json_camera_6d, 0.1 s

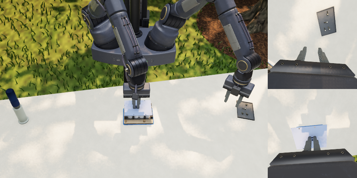R 10 74 1103, -1 72 69, -100 1 -2, 7. L 441 57 1107, -1 72 69, 81 41 -41, 41. Base. Camera 920, 0 -72 -69
{"right": {"position": [0.010, 0.074, 1.103], "rotation": [0.022, 0.693, -0.720, -1.000, 0.011, -0.020], "gripper": 0.007}, "left": {"position": [0.441, 0.057, 1.107], "rotation": [0.583, -0.560, 0.589, 0.813, 0.410, -0.414], "gripper": 0.041}, "base": [0.000, 0.000, 0.000]}

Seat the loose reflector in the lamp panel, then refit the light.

{"right": {"position": [0.010, 0.074, 1.103], "rotation": [0.022, 0.693, -0.720, -1.000, 0.012, -0.020], "gripper": 0.000}, "left": {"position": [0.494, 0.056, 1.108], "rotation": [0.517, -0.594, 0.616, 0.856, 0.360, -0.371], "gripper": 0.041}, "base": [0.000, 0.000, 0.000]}
